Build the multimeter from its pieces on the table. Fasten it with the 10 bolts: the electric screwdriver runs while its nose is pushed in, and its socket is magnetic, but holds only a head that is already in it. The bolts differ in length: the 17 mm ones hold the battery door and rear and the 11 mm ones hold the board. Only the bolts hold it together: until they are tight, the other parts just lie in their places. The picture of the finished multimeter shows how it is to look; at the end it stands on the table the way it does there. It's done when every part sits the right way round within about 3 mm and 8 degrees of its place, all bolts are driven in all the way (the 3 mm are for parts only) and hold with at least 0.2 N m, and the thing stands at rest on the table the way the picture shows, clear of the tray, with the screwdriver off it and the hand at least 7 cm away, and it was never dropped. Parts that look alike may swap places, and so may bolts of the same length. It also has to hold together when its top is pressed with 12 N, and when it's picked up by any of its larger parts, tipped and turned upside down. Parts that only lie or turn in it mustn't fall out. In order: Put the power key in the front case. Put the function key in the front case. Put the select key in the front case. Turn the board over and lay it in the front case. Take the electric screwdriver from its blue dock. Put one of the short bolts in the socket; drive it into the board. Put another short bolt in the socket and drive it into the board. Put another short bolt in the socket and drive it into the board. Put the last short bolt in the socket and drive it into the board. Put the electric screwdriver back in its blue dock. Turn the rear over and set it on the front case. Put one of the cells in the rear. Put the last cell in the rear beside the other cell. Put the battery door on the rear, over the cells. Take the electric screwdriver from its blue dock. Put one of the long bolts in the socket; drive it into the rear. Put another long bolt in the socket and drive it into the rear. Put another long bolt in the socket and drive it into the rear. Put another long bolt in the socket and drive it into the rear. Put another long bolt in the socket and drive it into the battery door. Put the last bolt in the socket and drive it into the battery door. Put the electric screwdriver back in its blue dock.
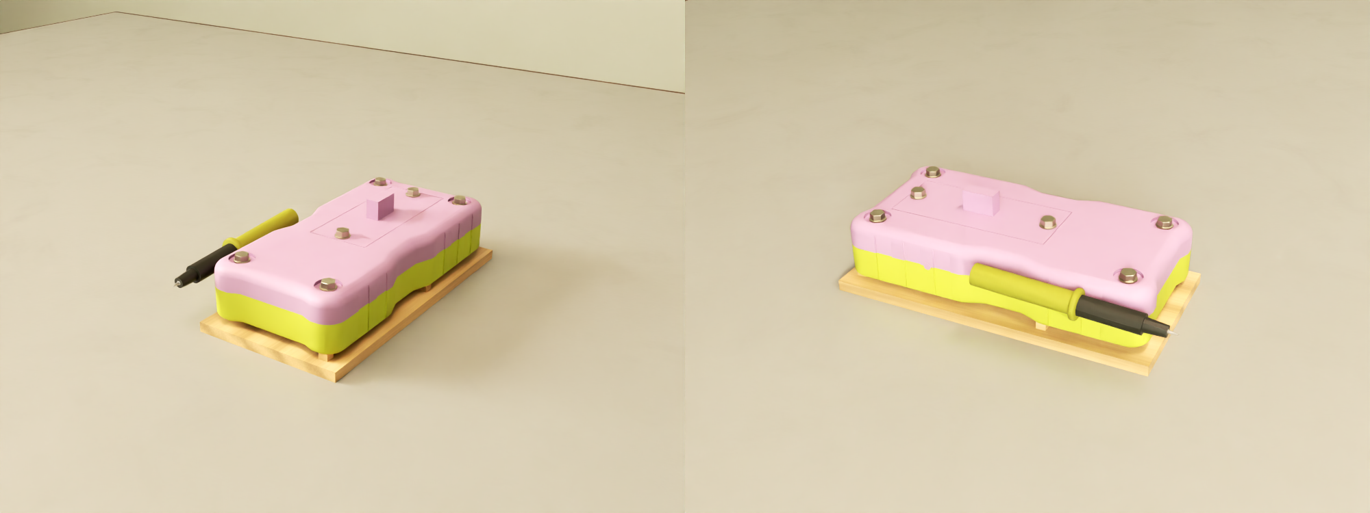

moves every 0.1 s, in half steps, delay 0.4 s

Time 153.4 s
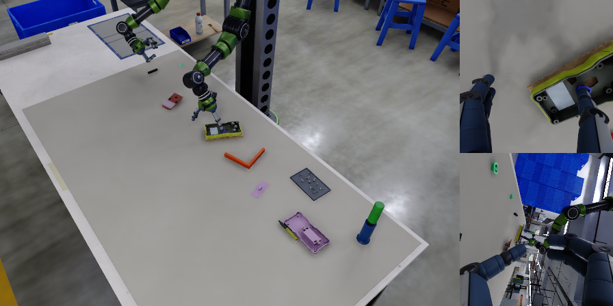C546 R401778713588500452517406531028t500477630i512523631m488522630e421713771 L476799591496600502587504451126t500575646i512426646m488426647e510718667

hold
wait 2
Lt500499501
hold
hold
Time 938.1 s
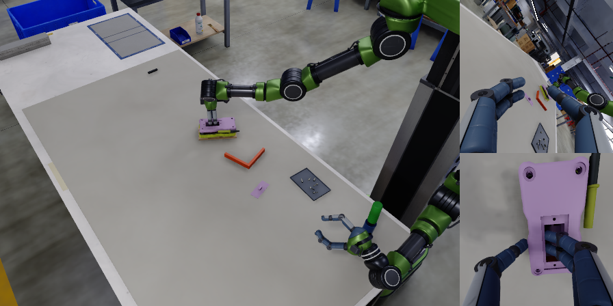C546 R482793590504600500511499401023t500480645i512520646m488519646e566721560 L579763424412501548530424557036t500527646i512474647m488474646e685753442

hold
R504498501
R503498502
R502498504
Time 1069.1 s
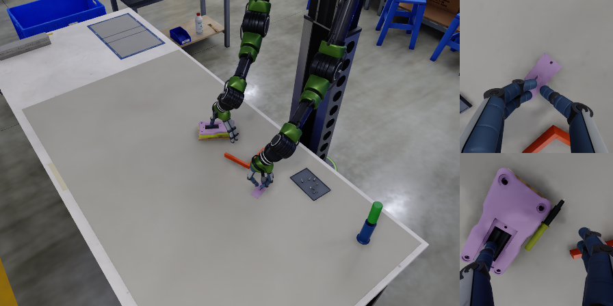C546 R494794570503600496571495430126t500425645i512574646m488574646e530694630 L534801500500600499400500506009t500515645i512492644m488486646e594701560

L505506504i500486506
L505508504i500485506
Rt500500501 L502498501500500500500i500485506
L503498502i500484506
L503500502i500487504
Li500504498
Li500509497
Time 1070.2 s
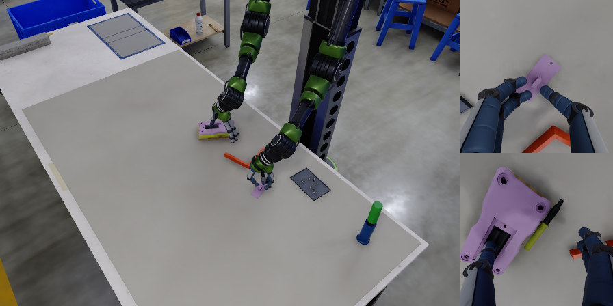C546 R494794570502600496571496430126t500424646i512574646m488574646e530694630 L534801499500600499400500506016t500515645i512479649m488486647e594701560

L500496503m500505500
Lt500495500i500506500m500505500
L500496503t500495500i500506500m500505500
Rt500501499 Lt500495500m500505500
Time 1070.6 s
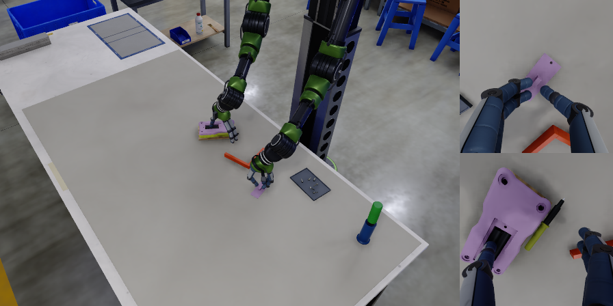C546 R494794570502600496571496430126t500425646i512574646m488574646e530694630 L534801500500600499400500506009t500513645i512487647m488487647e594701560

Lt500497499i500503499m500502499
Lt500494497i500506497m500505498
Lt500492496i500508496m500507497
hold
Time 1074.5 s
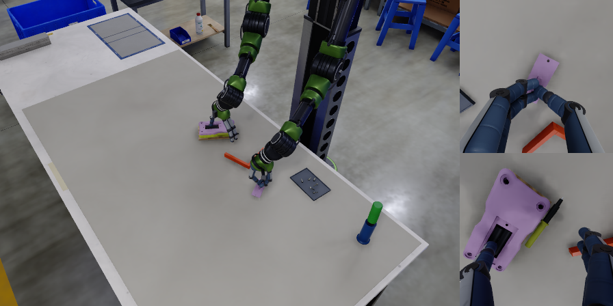C546 R493791571503600496571495429126t500425646i512574646m488574646e531695633 L534797500500600499400500506000t500505644i512495646m488497645e596702563

R387492566499530502500 L445488599502530501500
R387490564499530502500 L440490608502532501500
R389486563500530503500 L439488610500534503500
R389488563502530501500 L440488608502534504500
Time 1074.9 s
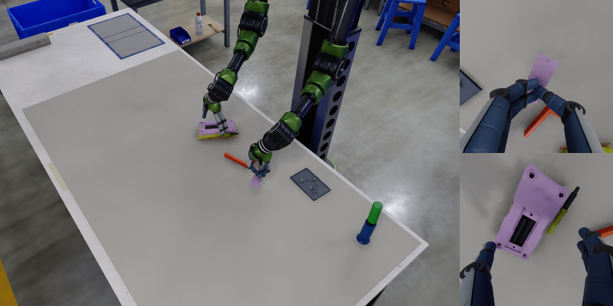C546 R480787579502600496561495421126t500425645i512574646m488574646e526697638 L529788508499600500401499514000t500505644i512495646m488497646e598704569

R391488562502530501500 L440492608502534504500
R395494560500530500500 L437492606502532504500
R403496556502528501500 L433494605502532504500
R421496542502522501500 L434494603502532504500
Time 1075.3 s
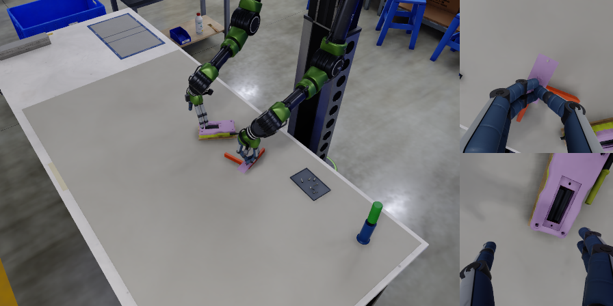C546 R460785590501600495546495411126t500425645i512574646m488574646e517695639 L519787527499600500406499534000t500505644i512495646m488497646e598705575

R445496531502516501500 L434494603502534504500
R472496516 L440494603502534504500
L441494604502534504500
L442492607502532504500
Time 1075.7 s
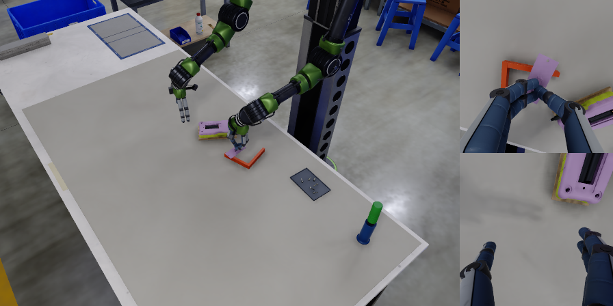C546 R442785600501600495530496405126t500425645i512574646m488574646e504687637 L507786545497600501415497552000t500505644i512495646m488497646e595705577

L440492608503532502500
L436494607503532502500
L438498599503530502500
L450510580500524503500
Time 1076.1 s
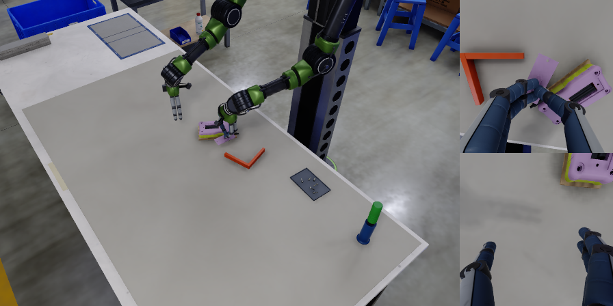C546 R438785602500600496527496404126t500425645i512574646m488574646e499684636 L496785563496600503427495568000t500505644i512495646m488497646e589704579

L466522557500518503500
L485528532
L496526512
L503516502
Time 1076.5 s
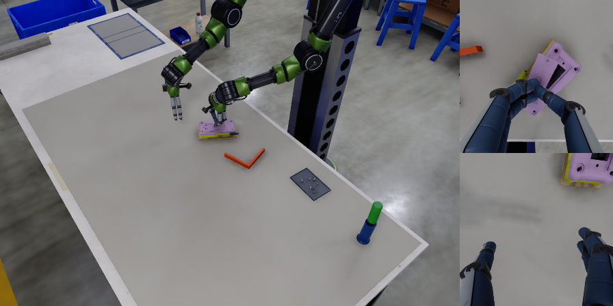C546 R438785602500600496527496404126t500425645i512574646m488574646e499684635 L486785580495600504440494580000t500505644i512495646m488497646e578700581

hold
hold
hold
hold
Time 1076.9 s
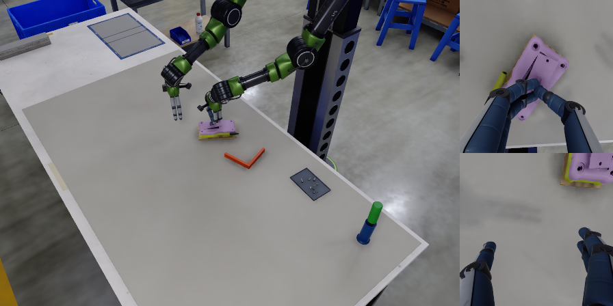C546 R438785602500600496527496404126t500425645i512574646m488574646e500684635 L483790584495600505444493583000t500505644i512495646m488497646e573698581

hold
hold
hold
hold
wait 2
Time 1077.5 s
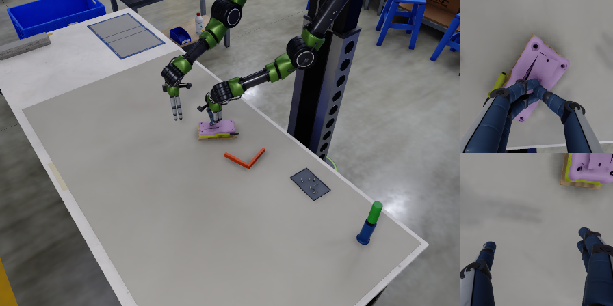C546 R438785602500600496527496404126t500425645i512574646m488574646e499684635 L483790584495600505444493582000t500504644i512495646m488499645e573698581

hold
hold
hold
hold
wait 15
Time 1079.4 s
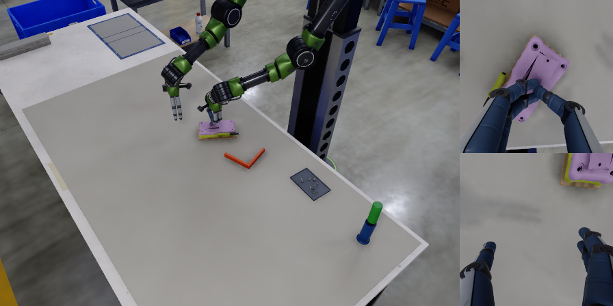C546 R438785602500600496527496404126t500425645i512574646m488574646e500684635 L483790584495600505444493582000t500504644i512495646m488499645e573698581

hold
hold
hold
hold
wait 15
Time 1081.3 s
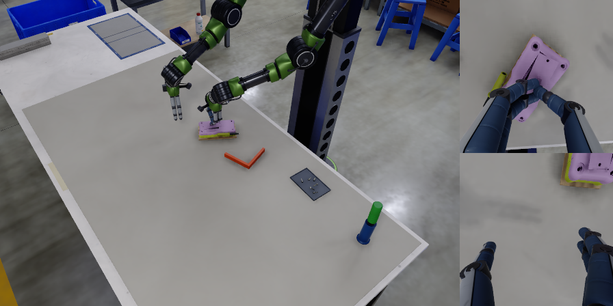C546 R438785602500600496527496404126t500425645i512574646m488574646e500684635 L483790584495600505444493582000t500504644i512495646m488499645e573698581

hold
hold
hold
hold
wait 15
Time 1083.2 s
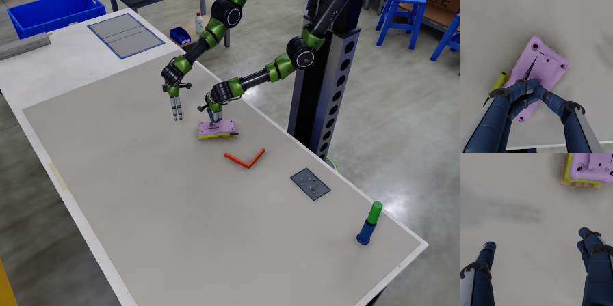C546 R438785602500600496527496404126t500425645i512574646m488574646e500684635 L483790584495600505444493582000t500504644i512495646m488499645e573698581

hold
hold
hold
hold
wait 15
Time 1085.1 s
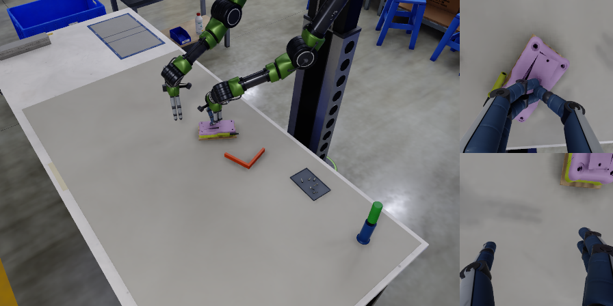C546 R438785602500600496527496404126t500425645i512574646m488574646e500684635 L483790584495600505444493582000t500504644i512495646m488499645e573698581

hold
hold
hold
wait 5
Lt500499499i500503499
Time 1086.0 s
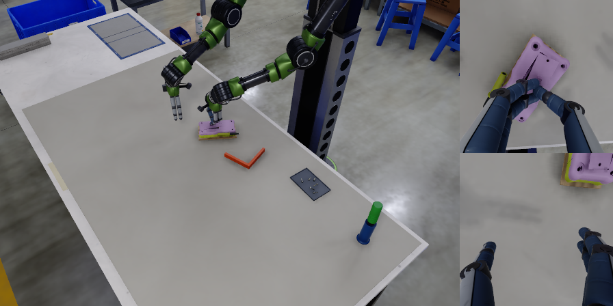C546 R438785602500600496527496404126t500425645i512574646m488574646e500684635 L483790584495600505444493582000t500503644i512496646m488500644e573698581

hold
hold
Lt500497499
Li500503499
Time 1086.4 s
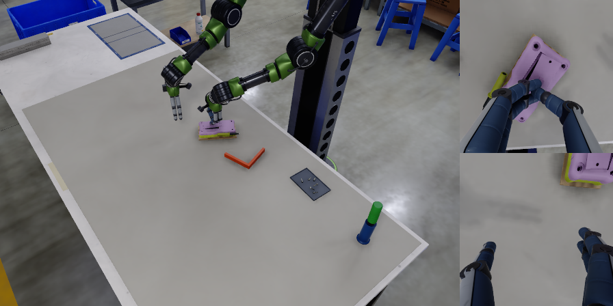C546 R438785602500600496527496404126t500425645i512574646m488574646e500684635 L483790584495600505444493582000t500500643i512499645m488500644e573698581

hold
Lt500499500i500501499m500500501
hold
Lt500500501i500501500m500499500
Li500500501m500499500
Lt500501500
Lt500503501i500499500m500499501
hold
L501498498501504498500t500500501m500500501
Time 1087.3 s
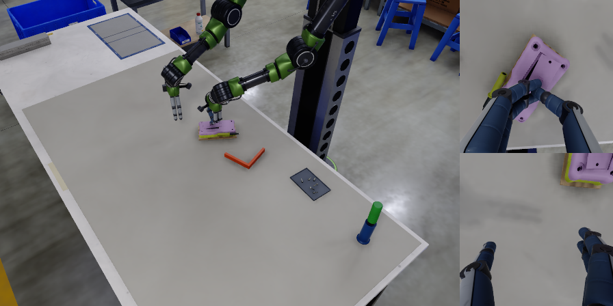C546 R438785602500600496527496404126t500425645i512574646m488574646e500684635 L483790584495600505444493582000t500500644i512499646m488499645e573698581

L501496496504508498500
L500496490507518495500t500501500
L500496487508524493500t500504501i500498501m500497501
L500494487508526493500
L503494490508520493500t500501500i500500501m500499500
L504496495505512497500t500498499i500501499m500501499
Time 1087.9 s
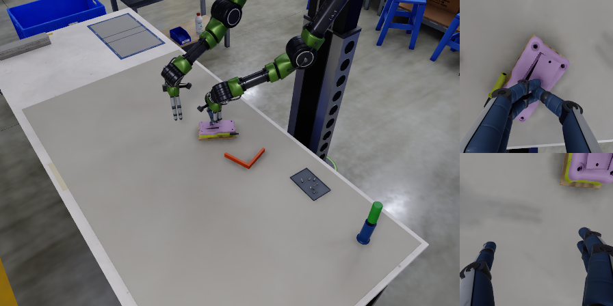C546 R438785602500600496527496404126t500425645i512574646m488574646e500684635 L483790584496600506446493584000t500501644i512498646m488499646e571697580

R503496502 Li500502499
L504498501m500502499
Lt500498499i500502499
hold
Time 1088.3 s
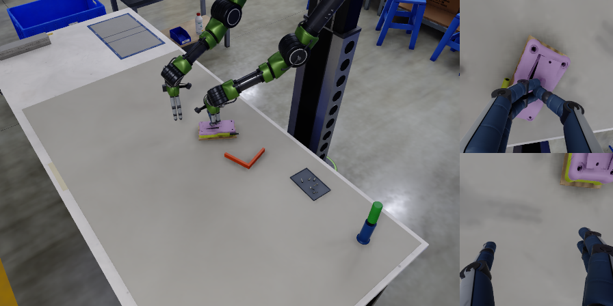C546 R438785602500600496527496404126t500425645i512574646m488574646e500684635 L483789582501599511458490590000t500503644i512498646m488498646e563692576

hold
hold
Lm500502499
hold
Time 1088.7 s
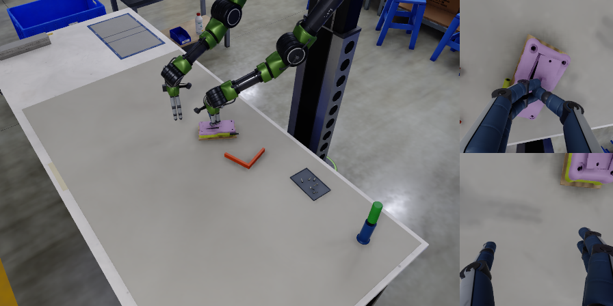C546 R438785602500600496527496404126t500425645i512574646m488574646e500684636 L483789582501599512459490591000t500502644i512498646m488498646e563692576

hold
Lt500498499
hold
Li500502499
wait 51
Lt500496499i500503499m500503499
L503494500t500490495i500508496m500508496
L503492500497496500500t500487493i500511495m500511495
L501490506493482499500t500493496i500506497m500506497
L500488516488464499500t500507501i500494500m500494500
L501488521484450498500t500516503i500486502m500486502
L503490522483446499500t500516503i500486502m500486502
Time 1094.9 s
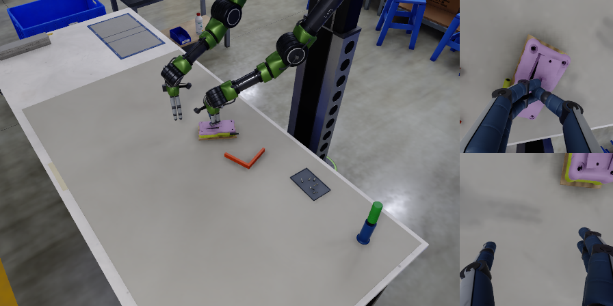C546 R438785602500600496527496404126t500425645i512574646m488574646e500684636 L483789582501599512459490591000t500499643i512500645m488500645e563692576

L502494517486460499500
L501496511492476501500
hold
hold
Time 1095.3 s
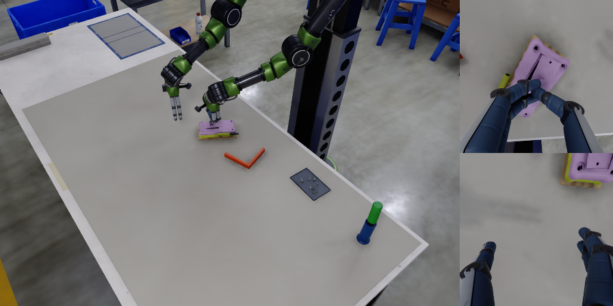C546 R438785602500600496527496404126t500425645i512574646m488574646e500684636 L483787584501600504441497580000t500507643i512494645m488493645e572698581

hold
hold
hold
hold
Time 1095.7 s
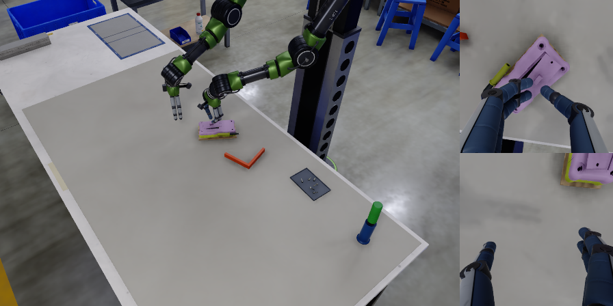C546 R438785602500600496527496404126t500425645i512574646m488574646e499684635 L483787585501600500429501571013t500516645i512486647m488486647e575699583

hold
hold
hold
hold
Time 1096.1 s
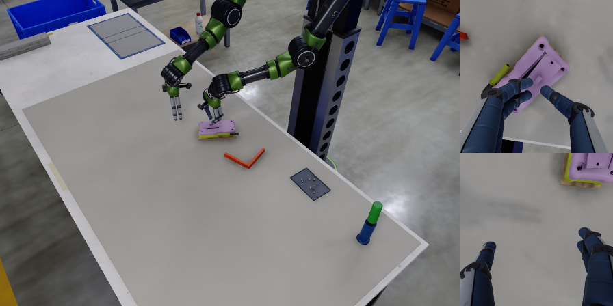C546 R438785602500600496527496404126t500425645i512574646m488574646e499684635 L483787585500600499429501571013t500516645i512486647m488486647e575699583

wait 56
L503502500504500501500
L501506498512498501500
L502512497518498504500
L501518496520498503500
L501518496
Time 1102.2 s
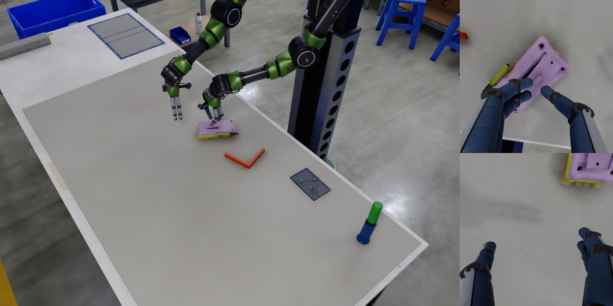C546 R438785602500600496527496404126t500425645i512574646m488574646e499684635 L483787585500600500429501571013t500516645i512486647m488486647e575699583

L500512497
L503506500502500501500
hold
hold
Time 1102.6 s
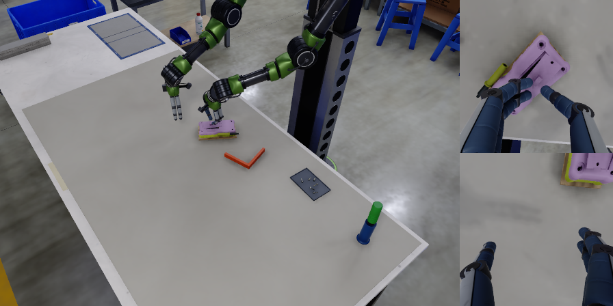C546 R438785602500600496527496404126t500425645i512574646m488574646e499684635 L483790585499600509429493570013t500516645i512486647m488486647e573698581

hold
hold
hold
hold
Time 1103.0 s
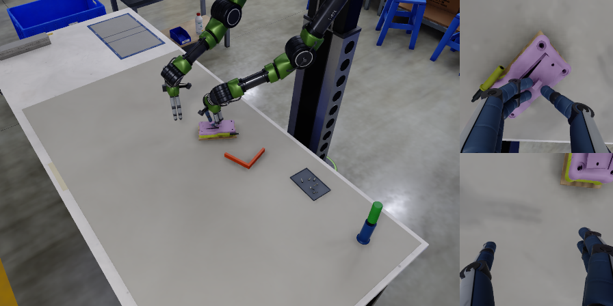C546 R438785602500600496527496404126t500425645i512574646m488574646e499684636 L483791585498599511429491570013t500516645i512486647m488486647e572697580

L502500501
L503502500
L503504500
hold
L502502501
L502502501
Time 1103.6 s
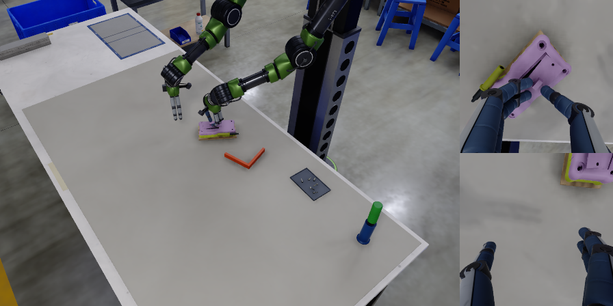C546 R438785602500600496527496404126t500425645i512574646m488574646e499684635 L483791585498599511429491570013t500516645i512486647m488486647e572697580

L502504501
hold
L503502500
L503504500t500499500
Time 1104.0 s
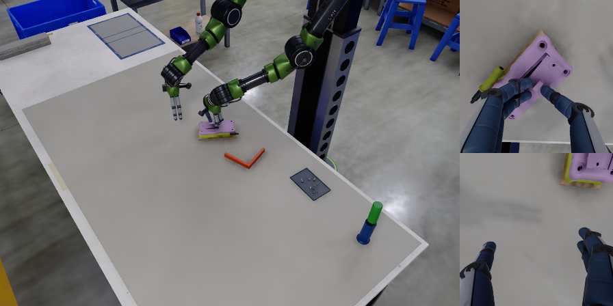C546 R438785602500600496527496404126t500425645i512574646m488574646e499684635 L483792585498599511429491570013t500516645i512486647m488486647e571697580

L503498500
hold
hold
hold
Lt500501501
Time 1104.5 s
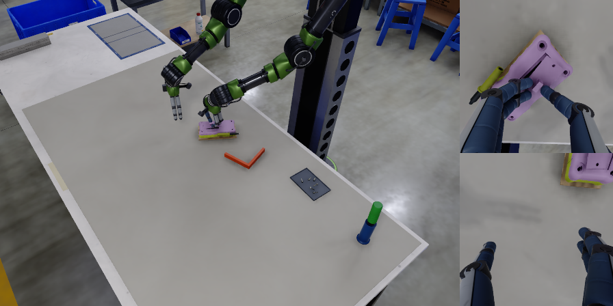C546 R438785602500600496527496404126t500425645i512574646m488574646e499684635 L482792585498599511429491570012t500515645i512486646m488486647e571696580

hold
hold
hold
L503500502
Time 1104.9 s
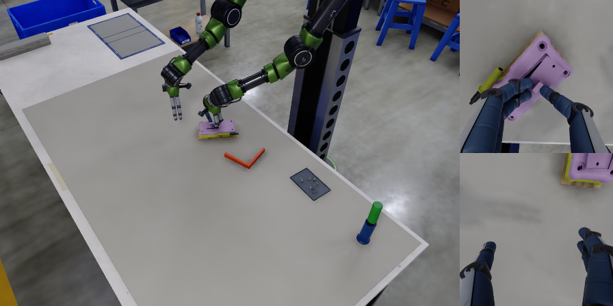C546 R438785602500600496527496404126t500425645i512574646m488574646e499684635 L482792585498599511429491570012t500515645i512486646m488486647e571697580

L502500504
L503498505t500494500i500505500m500505500
hold
Lt500494499i500505500m500505500
L502500501t500494499i500505500m500505500
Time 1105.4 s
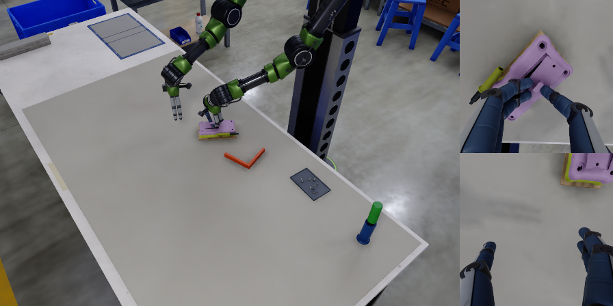C546 R438785602500600496527496404126t500425645i512574646m488574646e499684635 L483792585498599511429491570012t500515646i512486646m488486647e571697580

Lt500499500i500501500m500505500
Lt500499500m500501500
Lt500496498i500504498m500501499
Lt500493497i500507497m500503498
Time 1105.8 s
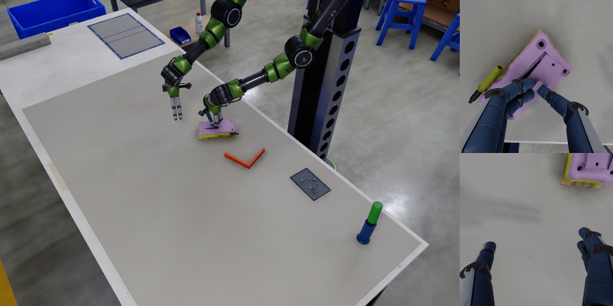C546 R438785602500600496527496404126t500425645i512574646m488574646e499684635 L483792586498599511429491570002t500509646i512490647m488491647e571697580

Lt500492496i500508497m500505498
Lm500504498
Li500509497
hold
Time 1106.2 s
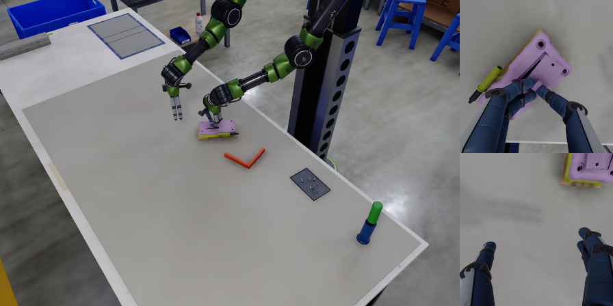C546 R438785602500600496527496404126t500425645i512574646m488574646e499684635 L483792586498599511429491570000t500508645i512490647m488494646e571697580

hold
hold
hold
hold
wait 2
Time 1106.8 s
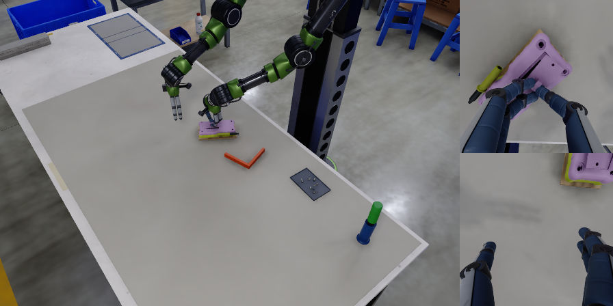C546 R438785602500600496527496404126t500425645i512574646m488574646e499684635 L483792586498599511429491570000t500507645i512490647m488497644e571697580

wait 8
Li500509496
hold
hold
hold
hold
hold
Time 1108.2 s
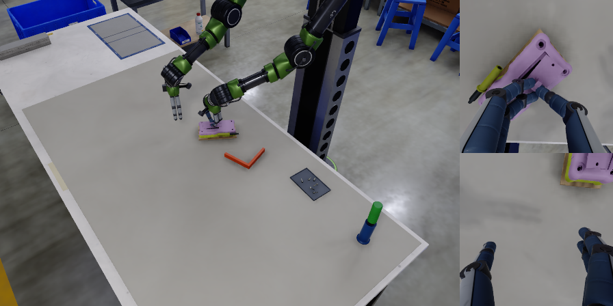C546 R438785602500600496527496404126t500425645i512574646m488574646e499684635 L483792586498599511429491570000t500507645i512491647m488497644e571697580

hold
hold
hold
hold
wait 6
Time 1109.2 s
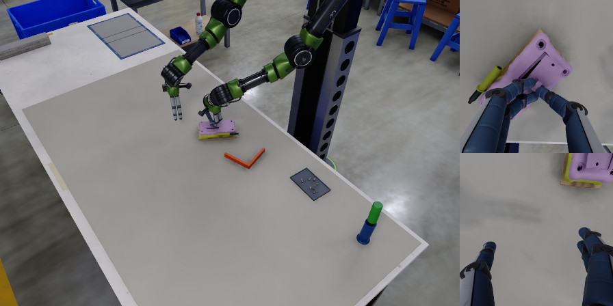C546 R438785602500600496527496404126t500425645i512574646m488574646e499684635 L483792586498599511429491570000t500507645i512491647m488497644e571697580

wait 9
Lt500494498
hold
hold
hold
Li500510496
hold
